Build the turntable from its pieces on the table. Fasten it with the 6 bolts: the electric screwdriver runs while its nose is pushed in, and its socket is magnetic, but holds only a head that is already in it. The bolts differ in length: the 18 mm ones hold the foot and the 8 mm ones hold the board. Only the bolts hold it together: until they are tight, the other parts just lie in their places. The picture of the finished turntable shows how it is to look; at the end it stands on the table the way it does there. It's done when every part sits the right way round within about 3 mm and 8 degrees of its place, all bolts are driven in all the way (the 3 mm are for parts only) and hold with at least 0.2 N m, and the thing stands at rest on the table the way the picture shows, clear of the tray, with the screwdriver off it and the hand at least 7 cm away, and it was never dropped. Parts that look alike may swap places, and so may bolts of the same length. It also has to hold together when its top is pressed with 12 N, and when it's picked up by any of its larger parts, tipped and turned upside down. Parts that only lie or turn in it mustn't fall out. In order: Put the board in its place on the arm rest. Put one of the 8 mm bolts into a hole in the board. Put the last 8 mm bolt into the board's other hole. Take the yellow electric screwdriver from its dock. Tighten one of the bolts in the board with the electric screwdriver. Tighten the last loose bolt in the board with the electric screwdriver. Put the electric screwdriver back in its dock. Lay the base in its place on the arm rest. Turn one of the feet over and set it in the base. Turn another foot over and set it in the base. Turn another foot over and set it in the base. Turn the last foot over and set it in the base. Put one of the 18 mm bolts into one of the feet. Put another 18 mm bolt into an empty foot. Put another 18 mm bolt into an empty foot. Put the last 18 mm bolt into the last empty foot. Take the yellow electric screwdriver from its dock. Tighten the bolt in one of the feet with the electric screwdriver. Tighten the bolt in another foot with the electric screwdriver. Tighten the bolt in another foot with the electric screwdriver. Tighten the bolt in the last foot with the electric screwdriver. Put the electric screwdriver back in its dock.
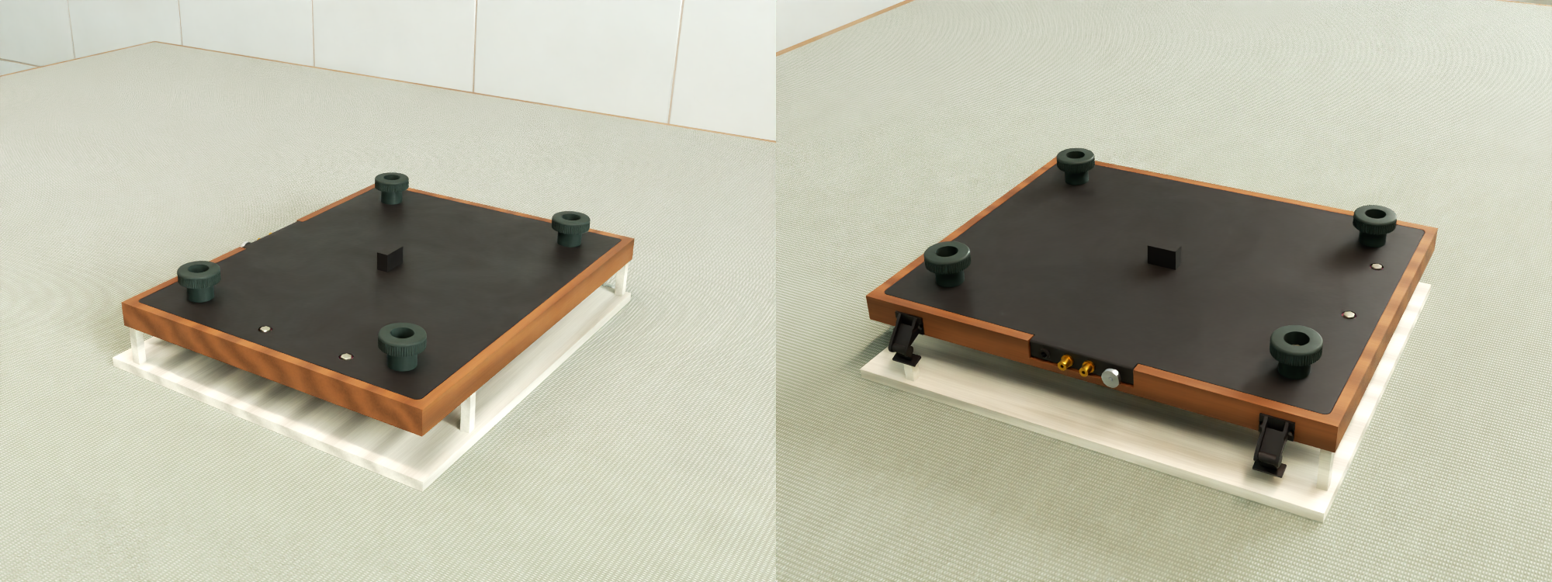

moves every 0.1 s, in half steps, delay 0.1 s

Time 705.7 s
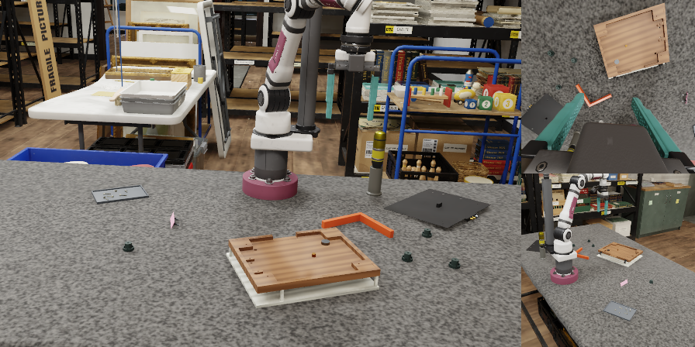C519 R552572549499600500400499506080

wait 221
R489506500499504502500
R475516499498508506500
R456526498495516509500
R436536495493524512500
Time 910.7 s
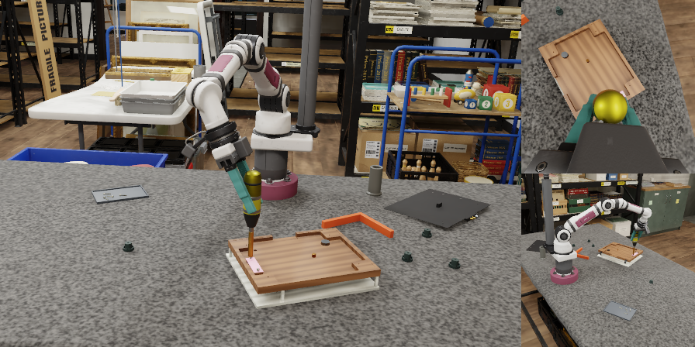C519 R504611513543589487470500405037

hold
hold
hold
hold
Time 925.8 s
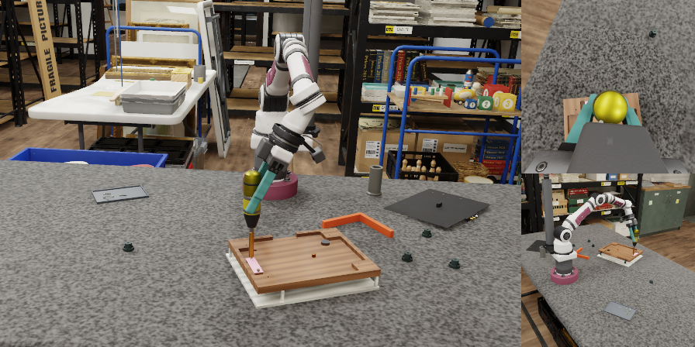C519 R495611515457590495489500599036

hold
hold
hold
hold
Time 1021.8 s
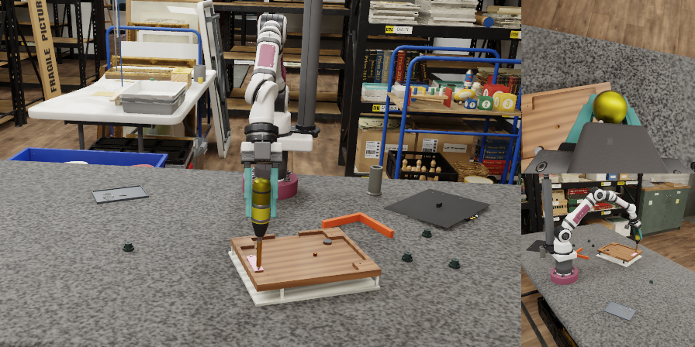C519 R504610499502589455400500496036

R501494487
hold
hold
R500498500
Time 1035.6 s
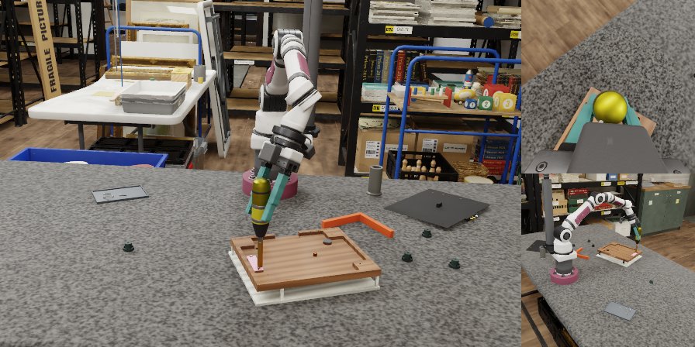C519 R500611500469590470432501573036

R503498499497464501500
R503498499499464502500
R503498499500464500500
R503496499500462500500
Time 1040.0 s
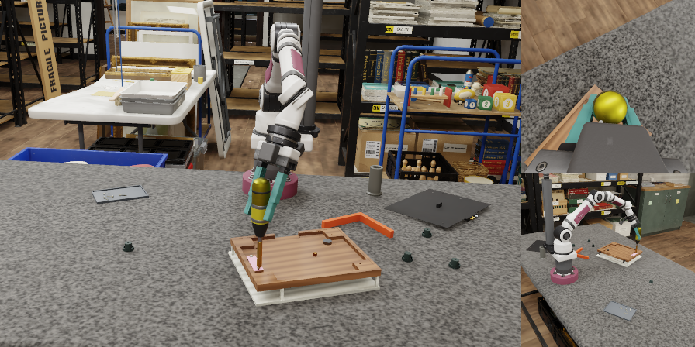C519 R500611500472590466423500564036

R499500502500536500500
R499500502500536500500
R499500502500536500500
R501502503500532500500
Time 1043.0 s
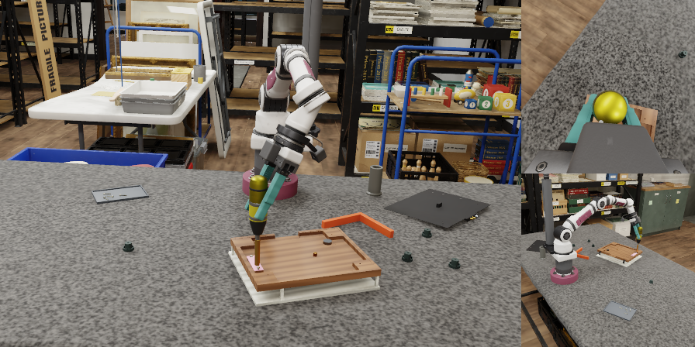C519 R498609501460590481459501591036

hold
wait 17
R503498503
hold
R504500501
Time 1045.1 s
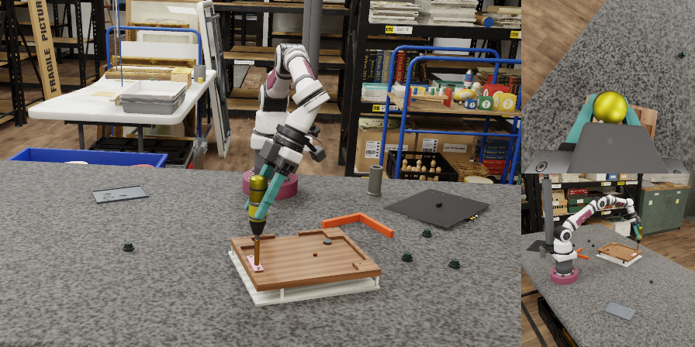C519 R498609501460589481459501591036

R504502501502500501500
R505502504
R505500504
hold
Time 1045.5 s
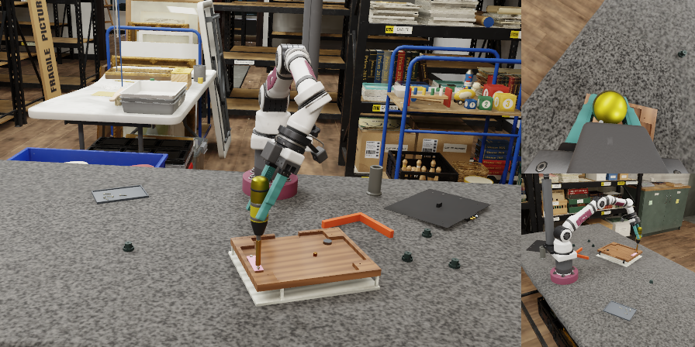C519 R499610502459589482459500591036

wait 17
R500500500
hold
hold
hold
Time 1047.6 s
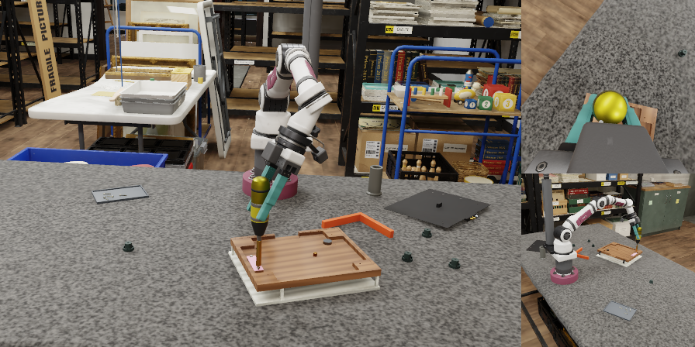C519 R499610502459590482459500591036

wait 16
R500502500
hold
hold
R502500501
R502502501
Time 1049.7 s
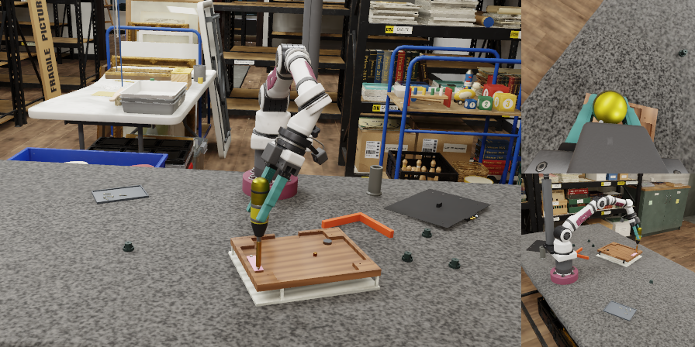C519 R499610502459590482459500591036

R500502500
R500502500
hold
hold
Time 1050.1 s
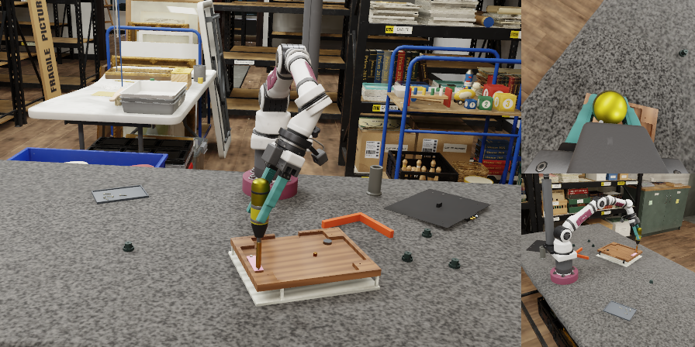C519 R499611502459589482459500591036

hold
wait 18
R500502500501496498500
R502500501501486498500
R503496499501476498500
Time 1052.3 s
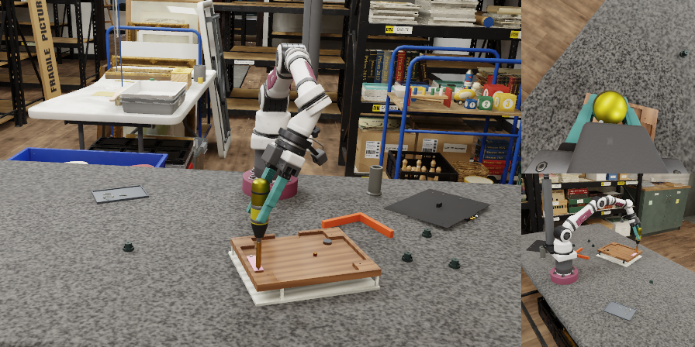C519 R499611501460589481457500590036

R504496500501470496500
R503498499501466496500
R503498497500464500500
R503498497500462500500
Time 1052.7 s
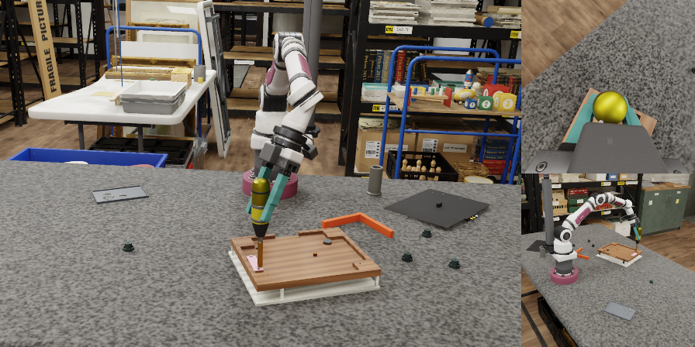C519 R500611501467590472437501577036

R503498499500462500500
R503498499497464501500
R503498499499464502500
R503498499500464500500
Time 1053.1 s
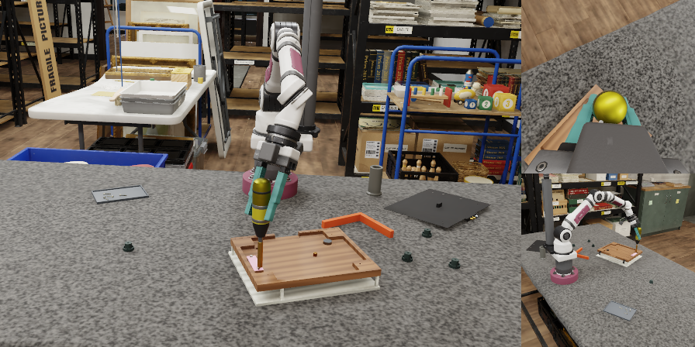C519 R501611499475590463417501556036

R503498499500464500500
R503498499500462500500
R504498500500462500500
R504498500500464500500
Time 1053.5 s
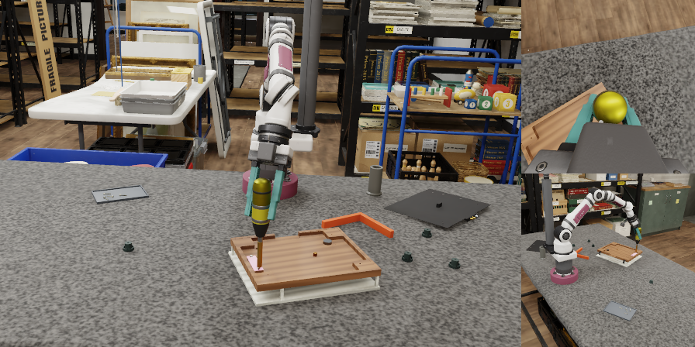C519 R502611499486590458405500531036

R503498499500464500500
R503500499500464500500
R502500501500468500500
R502500501500476500500
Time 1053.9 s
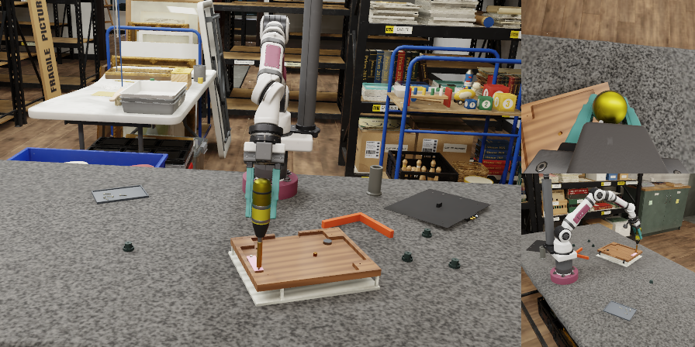C519 R503611498498589455400500505036

R502500501500488500500
hold
hold
hold
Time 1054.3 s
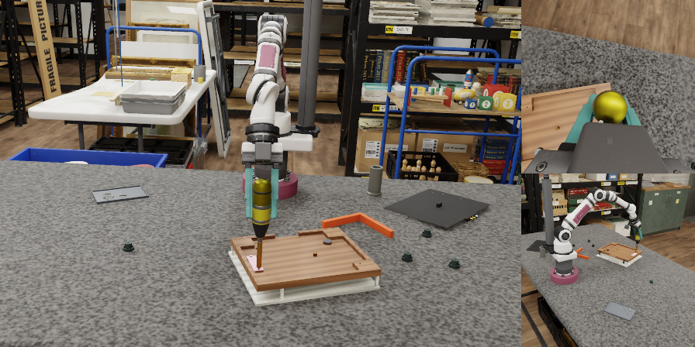C519 R504611498501589455400500497036

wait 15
R500500500501502498500
R497502501501512498500
R497502501503524499500
R497502501503532499500
R497502501503536499500
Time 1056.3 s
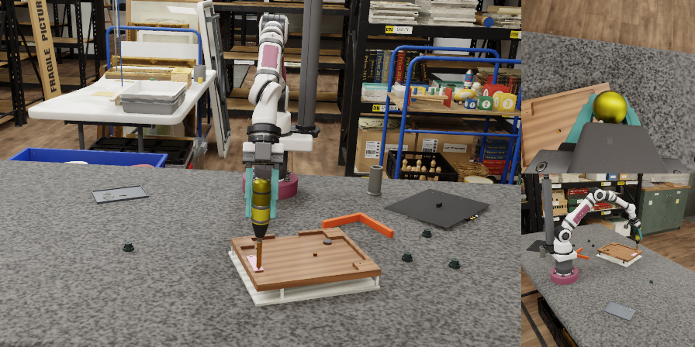C519 R503611498497589455400500506036

R499502502503536499500
R497502501503536499500
R499502502501538498500
R499502504499538497500
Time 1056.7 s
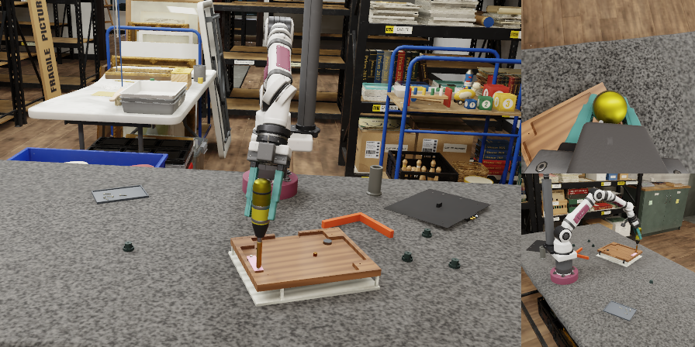C519 R502611498485590458405499532036

R499502504501536498500
R497502503501536498500
R497502503501538498500
R499502502501538498500
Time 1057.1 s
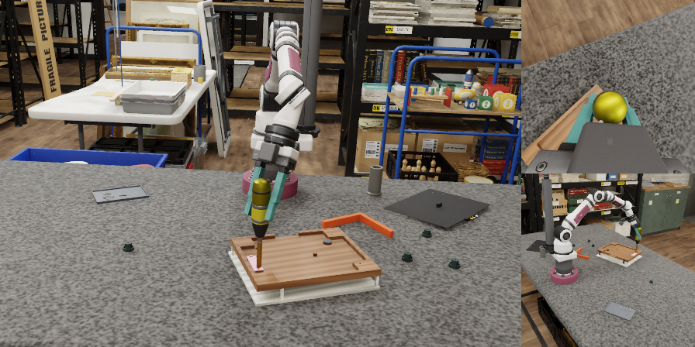C519 R501611499474589463418500557036

R499502502501536498500
R499502502501536498500
R499502504500536500500
R500502504498536499500
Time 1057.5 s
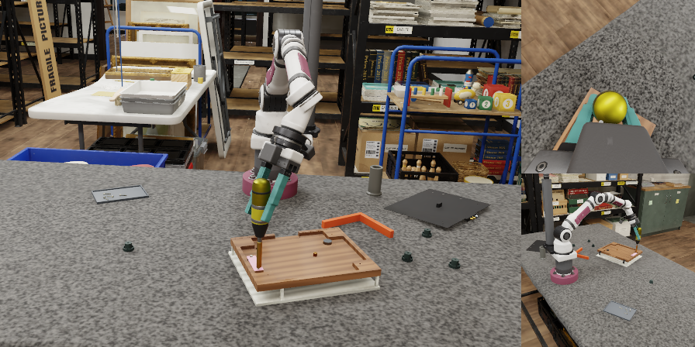C519 R500611500465590472437500577036

R501504503501532498500
R501504503501526498500
R502504501501516498500
hold
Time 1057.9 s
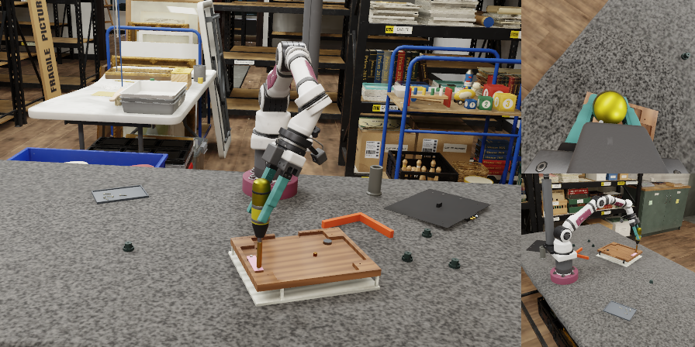C519 R499611502459589481457500590036

R500504500
hold
hold
hold
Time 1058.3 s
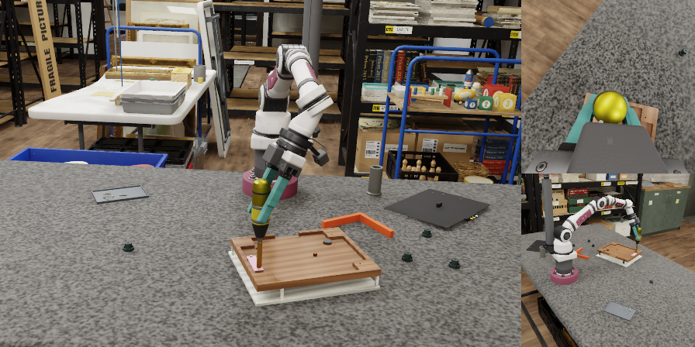C519 R499611502459589482459500591036

hold
hold
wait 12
R500500500501494498500
R501498498501484498500
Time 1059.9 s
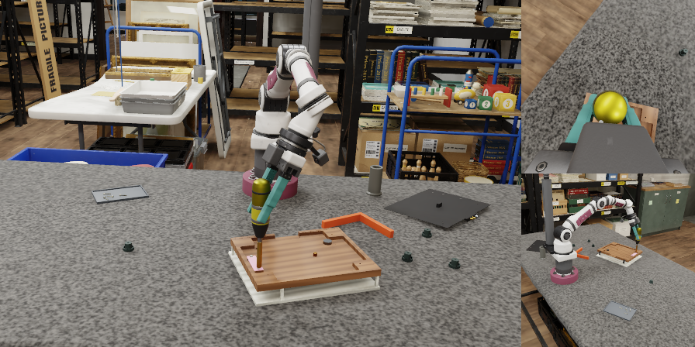C519 R499611502459589482459500591036

R503498499501474498500
R503498499501466498500
R503498499501464496500
R503498499501464498500
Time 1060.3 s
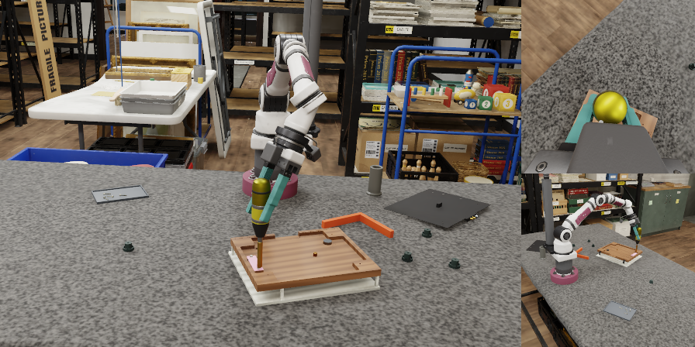C519 R500611501465590474441500580036

R501500498500464500500
R501500498500462500500
R501500498500462500500
R501500498499464502500
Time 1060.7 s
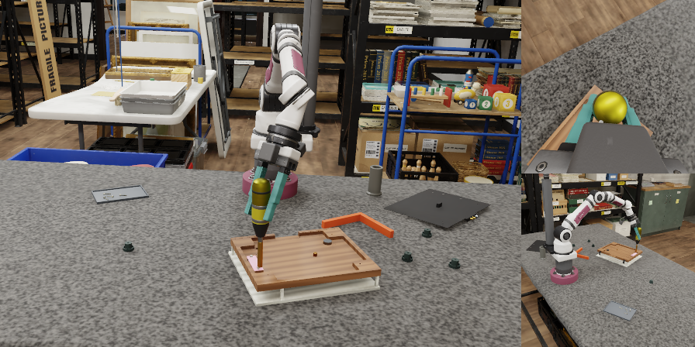C519 R501611500474590465420501561036

R503500499500464500500
R504498500500462500500
R503500499500462500500
R503500499500462500500
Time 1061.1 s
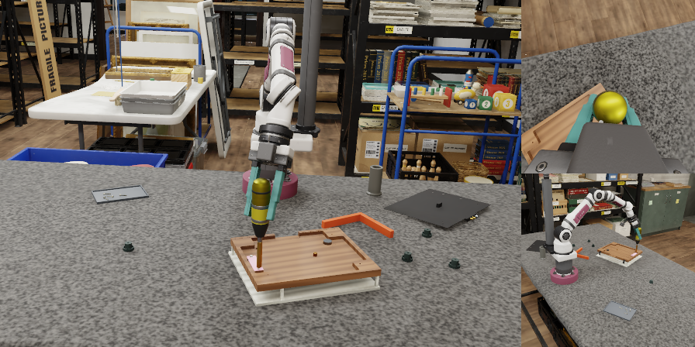C519 R502611499484589458407500536036

R504500500500464500500
R506498500500464500500
R504500500500466500500
R503500499500468500500
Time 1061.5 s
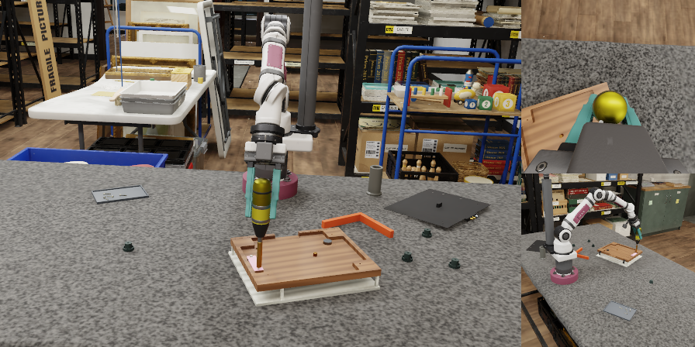C519 R503611498496589455400500509036

R502500501500478500500
hold
R502500501
hold
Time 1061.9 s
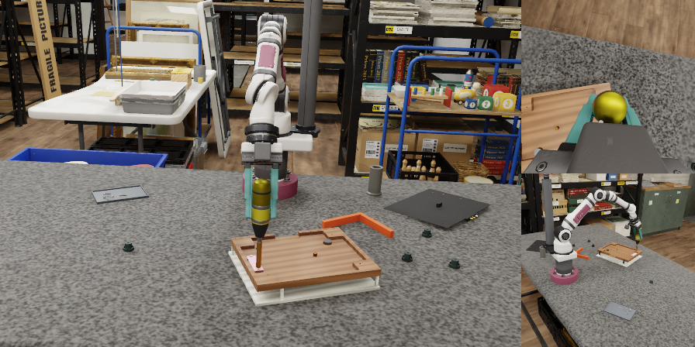C519 R504611498501589455400500496036

hold
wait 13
R500494500
R501488498
R501486492
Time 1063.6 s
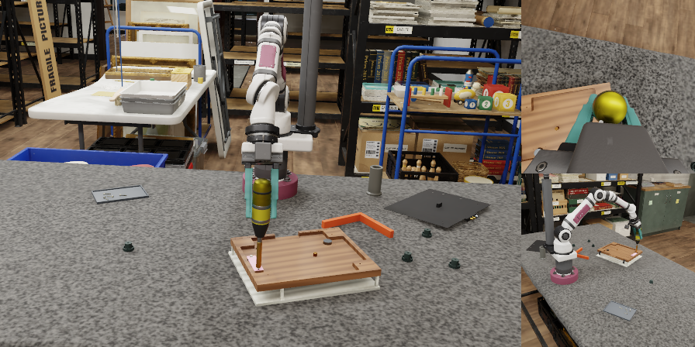C519 R504611498501589455400500497036

R501490485
hold
R501496496
hold
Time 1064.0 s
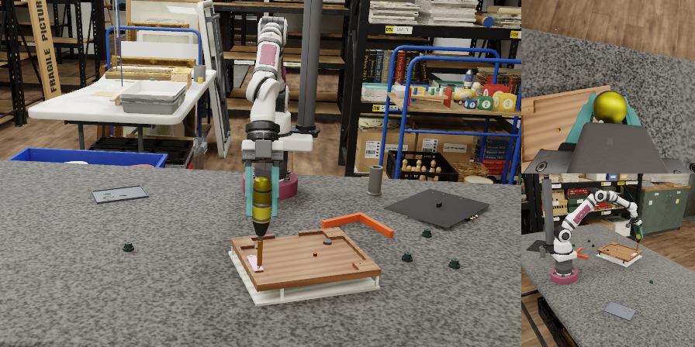C519 R504609496501590455400500497036

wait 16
R499498502
R499500504
R499500504
R499500504
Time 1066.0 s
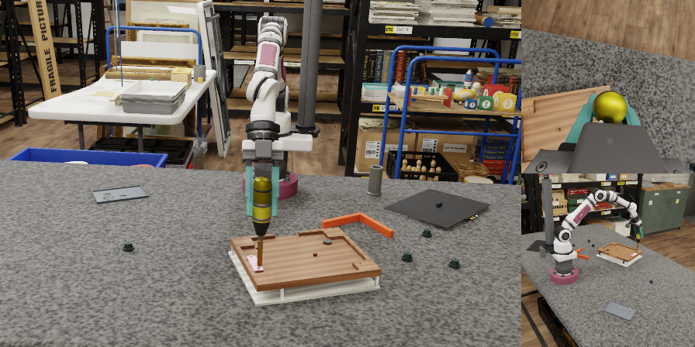C519 R504609497501589455400500497036

R499498504
R499498504
R499500504498500499500
R499502504
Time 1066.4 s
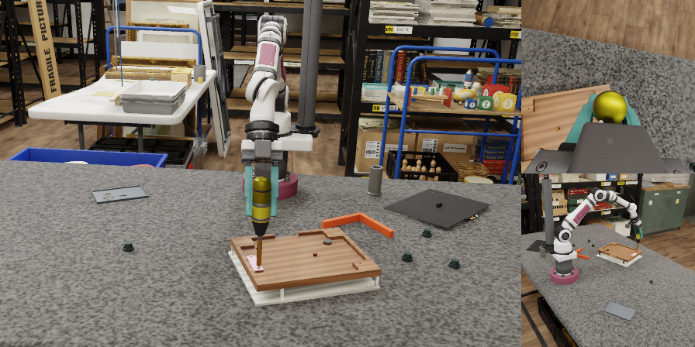C519 R504609497501589455400500497036

R499500504
R498500506
hold
R499500502
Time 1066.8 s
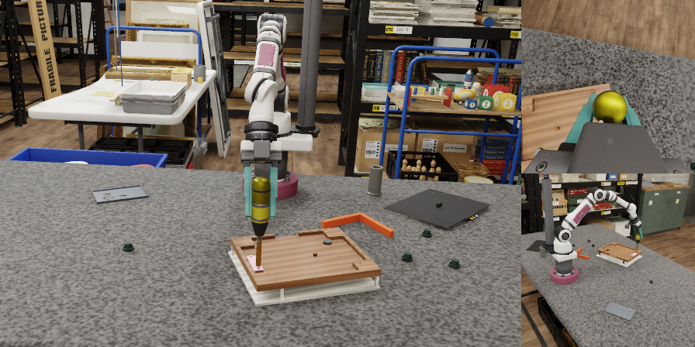C519 R503610498502589454400500497036

hold
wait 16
R502498501
hold
hold
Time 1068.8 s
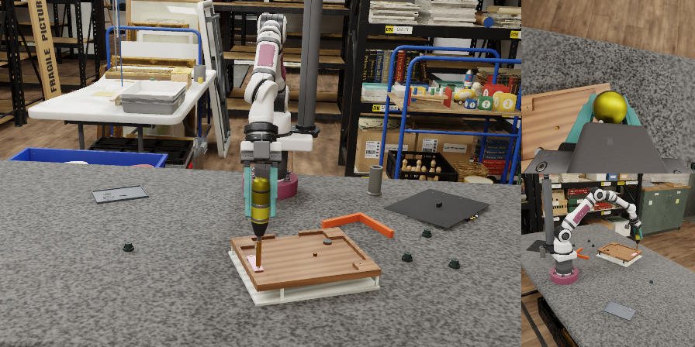C519 R503610498502589454400500497036

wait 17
R499500502
R499502502
R500504500
R502504501
R500504500
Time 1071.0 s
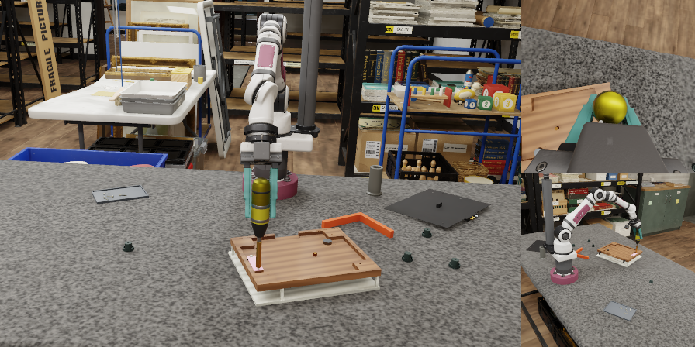C519 R503611498502589454400500497036

hold
hold
hold
hold
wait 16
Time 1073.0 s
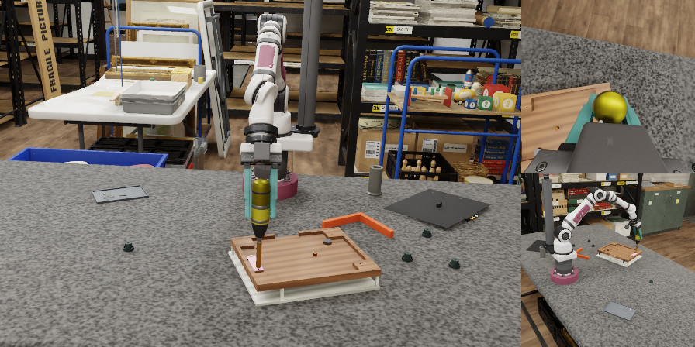C519 R504611498502589454400500497036

hold
R499502502500504500500
R499502502500514500500
R499500502503524499500
